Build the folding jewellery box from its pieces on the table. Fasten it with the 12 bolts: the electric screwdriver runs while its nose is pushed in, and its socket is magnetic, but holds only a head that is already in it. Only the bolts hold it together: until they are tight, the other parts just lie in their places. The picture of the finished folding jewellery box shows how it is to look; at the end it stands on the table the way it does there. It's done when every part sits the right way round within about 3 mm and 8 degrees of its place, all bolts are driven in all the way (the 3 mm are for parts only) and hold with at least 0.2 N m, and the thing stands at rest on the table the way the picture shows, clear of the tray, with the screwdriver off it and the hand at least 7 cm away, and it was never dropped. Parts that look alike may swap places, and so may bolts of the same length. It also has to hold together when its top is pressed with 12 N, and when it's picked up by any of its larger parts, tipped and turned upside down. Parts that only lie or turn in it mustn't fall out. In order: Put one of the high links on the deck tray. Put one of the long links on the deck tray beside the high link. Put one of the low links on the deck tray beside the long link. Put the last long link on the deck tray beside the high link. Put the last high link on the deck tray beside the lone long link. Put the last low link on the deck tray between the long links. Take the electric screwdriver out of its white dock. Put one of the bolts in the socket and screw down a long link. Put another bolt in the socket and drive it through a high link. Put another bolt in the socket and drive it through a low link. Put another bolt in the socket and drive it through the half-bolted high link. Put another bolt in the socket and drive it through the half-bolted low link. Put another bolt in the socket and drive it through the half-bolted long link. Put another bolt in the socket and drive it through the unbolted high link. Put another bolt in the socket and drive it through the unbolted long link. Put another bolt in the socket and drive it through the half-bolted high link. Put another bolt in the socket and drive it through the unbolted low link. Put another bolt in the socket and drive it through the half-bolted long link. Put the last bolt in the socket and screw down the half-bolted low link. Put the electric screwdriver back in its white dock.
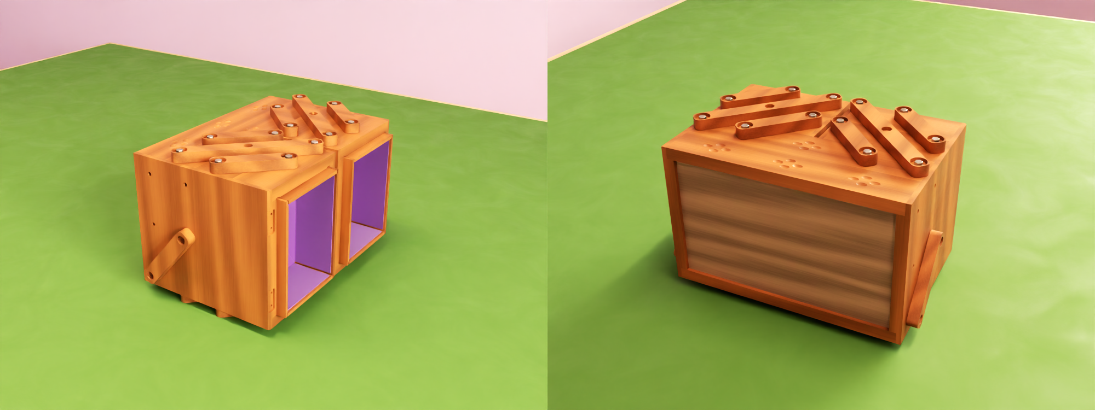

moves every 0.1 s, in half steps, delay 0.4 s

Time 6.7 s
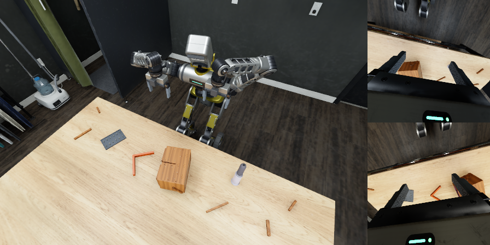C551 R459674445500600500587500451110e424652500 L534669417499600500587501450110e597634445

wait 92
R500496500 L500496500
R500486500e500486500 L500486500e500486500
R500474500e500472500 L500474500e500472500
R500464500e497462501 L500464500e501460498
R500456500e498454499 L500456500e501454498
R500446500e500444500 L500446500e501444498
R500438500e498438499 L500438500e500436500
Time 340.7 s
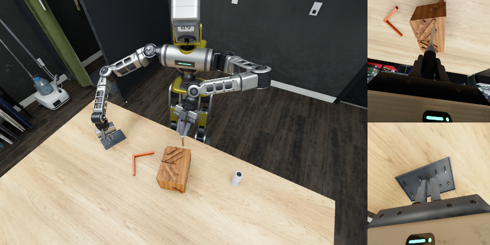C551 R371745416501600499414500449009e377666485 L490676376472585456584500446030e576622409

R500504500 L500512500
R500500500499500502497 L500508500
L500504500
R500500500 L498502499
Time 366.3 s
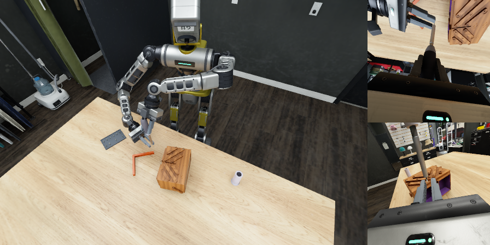C551 R448704379570509429429500430013e392694488 L448669376470585457582500443029e536620408

R418530558539502533500 L590532505499504502500
R417530557539502533500 L571540506
R417530560539502535500 L550548502501502498500
R417532560539502535500 L525542501
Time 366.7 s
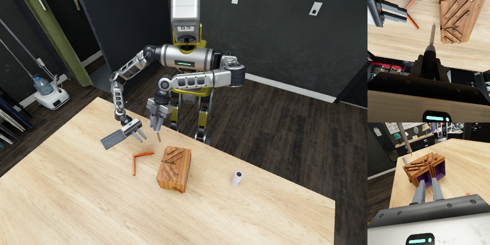C551 R434709390568528432429501429017e381682497 L462666376469585457581500441029e550617407

R415534559538502534500 L509530501
R415536559538502534500 L502516501
R414536558539502535500
R415536556538504534500
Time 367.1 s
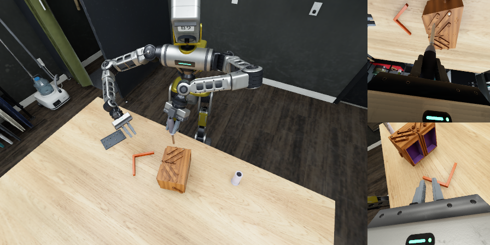C551 R416715403555562445428502431017e374665503 L478674377468584457580500440029e567621407

R419538556538504534500
R421546553538502534500
R422552549536502533500
R437558539528502526500
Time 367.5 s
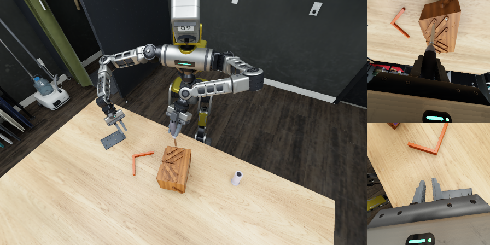C551 R397723416534588466426502433017e373660505 L479679377468585457580500439029e568623406

R459560525517500518500e503514479
R481550512508500510500
R493534503
R501520503
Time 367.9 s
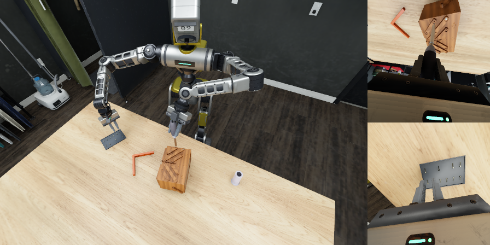C551 R379733428509599491423501436017e373661503 L479679377468585457580500439029e568623406

R502508501
hold
hold
hold
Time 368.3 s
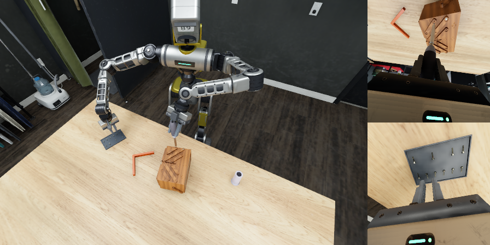C551 R373744431500600500423500436017e374664499 L479679377468585457580500439029e568623406

hold
hold
hold
hold
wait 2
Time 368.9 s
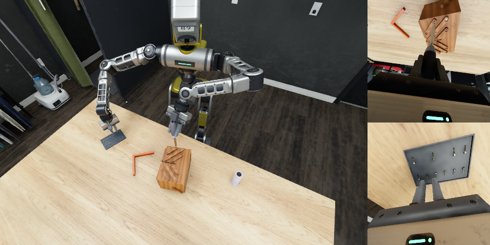C551 R373745431500600499423500436017e374664499 L479679377468585457580500439029e568623406

hold
hold
hold
hold
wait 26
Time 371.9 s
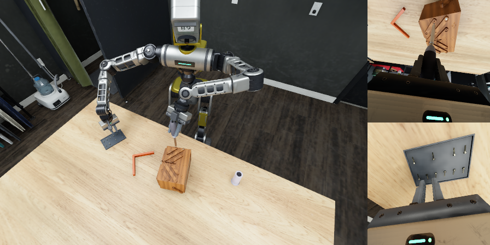C551 R373745431500600499423500436017e374664499 L479679377468585457580500439029e568623406

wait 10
R500500500500500500492
R500504500 L499502502
R501512503 L499504502
R501516503 L500510500
R499518502500498500500 L502514501
R500516500 L501514503
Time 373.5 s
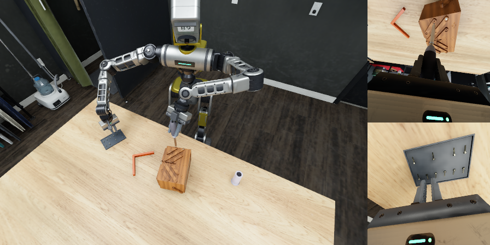C551 R373745431500600499423500436008e374664499 L479679377468585457580500439029e568623406

R500512500 L499510502
L498506499
R500502500500500500503 L499502497
R500500500500500500503 L498502496
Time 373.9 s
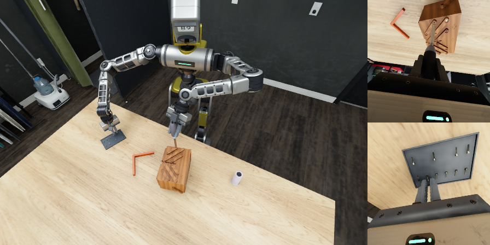C551 R373748431500600499423500436008e374665499 L479681377468585457580500439029e567624406

R500500500500500500495 L496502495
L496502495
L498498496
R504500498 L499498497
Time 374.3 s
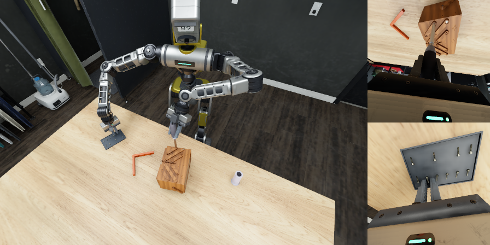C551 R373749431500600499424500435011e374666498 L479682377468585458580500439029e567625406

R506500494 L502500501
R507500492 L502502504
R504500493
R502504497
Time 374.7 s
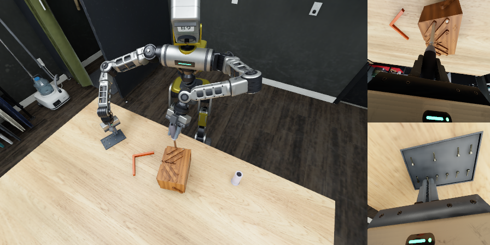C551 R373749431500600499424500435003e374666498 L478683376468585458580500439029e566625405

R501508498 L500500500
R500508500
hold
hold
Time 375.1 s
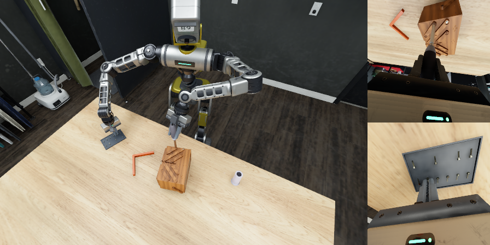C551 R374749430500600499424500435003e375667497 L479684377468585458580500439029e567625405

R500508500500500500495
hold
hold
hold
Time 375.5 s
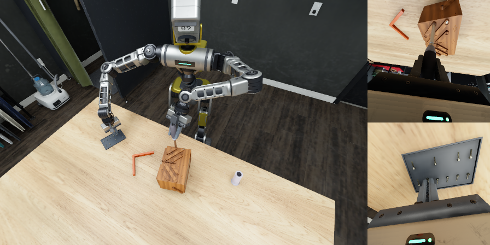C551 R374750430500600500424500436003e375667497 L479684377468585457580500439029e567625405

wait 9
R502498501 L499500502
R502484501 L499502502
R512464491496500495500 L500504500
R531446476490500489500 L502508501
R554446460481498481500 L500510500
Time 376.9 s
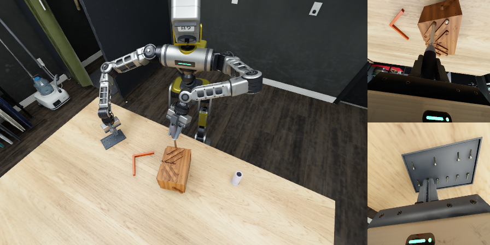C551 R374750430500600499424500436002e375667497 L479684377468585457580500439029e567625405

R574458447471498471500 L500516500
R582470437465498465500 L500516500
R585474432463496464500 L500514500
R588478432462496466500
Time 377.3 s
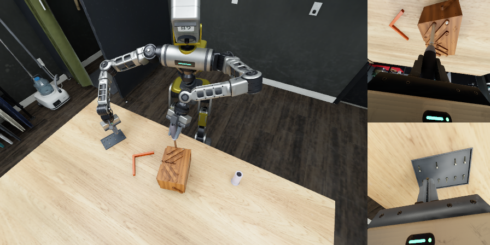C551 R379741426506600494424500435002e374665498 L479684377468584457580499439029e567626405

R589480434462498466500
R588478436462498466500
R586476435462498466500 L500514500
R587476438462498466500
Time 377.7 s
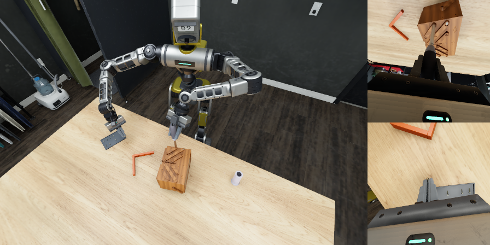C551 R397734413531590470426503433002e374665499 L479685377468584457580499439029e567626405

R586478440462498466500
R585476441462498466500
R585472441461500467500 L501514498
R582466442461500467500
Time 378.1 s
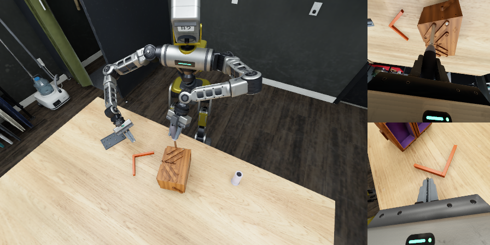C551 R417729399552567448428503431002e376672497 L479686377468584457580499440029e567626405

R575458442463500468500
R561452453471500475500
R544446466480500483500 L498514499
R527452479489500491500
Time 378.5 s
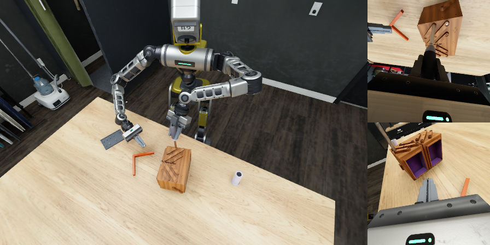C551 R436723387566535434429501430002e384686493 L479686377468584457580499439029e567626405

R512464491
R505480499
hold
R500500500 L500514500
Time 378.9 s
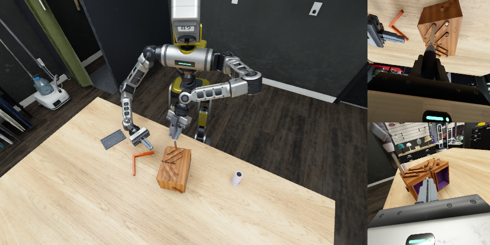C551 R448712378570509429429500429002e397699487 L479686377468585457580499439029e567626405

hold
hold
hold
L500514500
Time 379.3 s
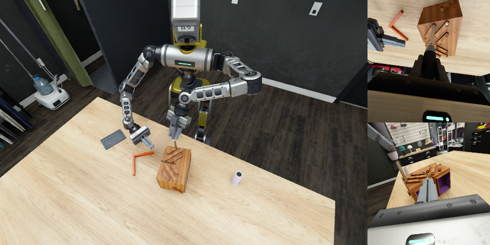C551 R449708377570509429429500429002e396698486 L479686377468585457580499440029e566626405

hold
hold
L498514499
hold
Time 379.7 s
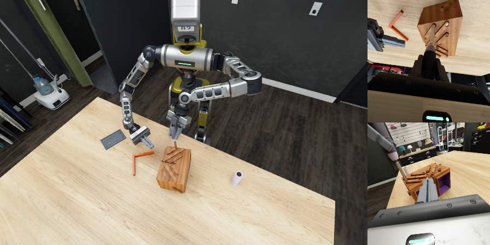C551 R449708377570509429429500429002e396698486 L479686377468584457580499439029e566626405

L499516497
hold
hold
hold
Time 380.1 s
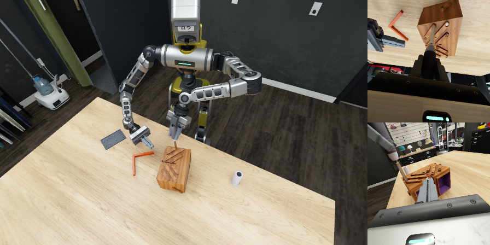C551 R449708377570509429429500429002e396698486 L478686377468584457580499440029e566627405

hold
hold
L501516498
hold
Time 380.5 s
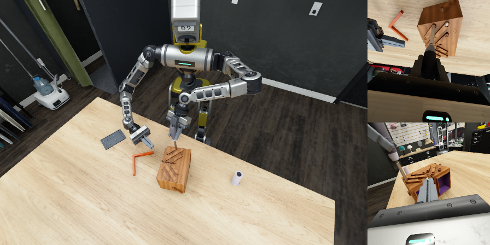C551 R449708377570509429429500429002e396698486 L478687377468585457580499439029e566627405

hold
hold
L498518499
hold
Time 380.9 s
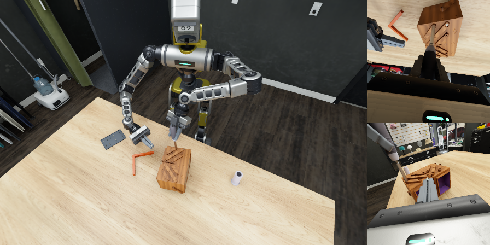C551 R449708377570509429429500429002e396698486 L479687377468584457580499440029e566627405

L499518497
hold
hold
L499512497500498500500
L499504497500494500500
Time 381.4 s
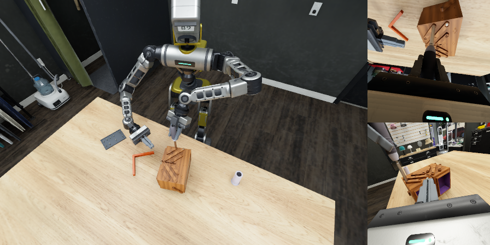C551 R449708377570509429429500429002e396698486 L479687377468584457580499440029e566627405

L499496497500494500500
L499494497
L501488498
L501476498499500502500e504484505
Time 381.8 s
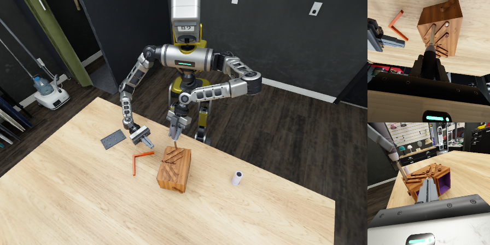C551 R449708377570509429429500429002e396698486 L479687377468585457580499440029e566627405

L491458499
L474444501
L449440500500498500500
L425446497
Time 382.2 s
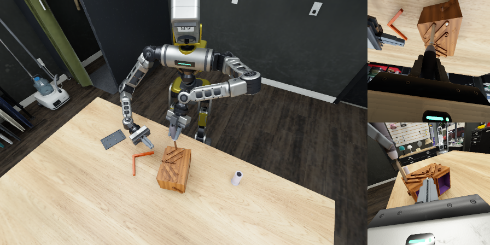C551 R449708377570509429429500429002e396698486 L479685377470585457581499442029e566626405

L410456497
L408466498
L417484499
L432504501
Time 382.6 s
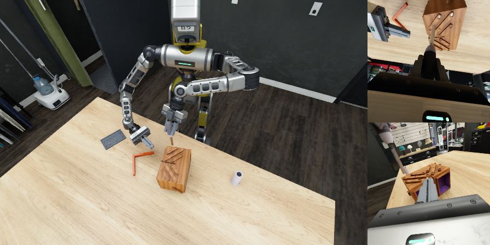C551 R449708377570509429429500429002e396698486 L473674376470585456582500442029e561620406

L456518499
L482522499
L497516498
L500508500
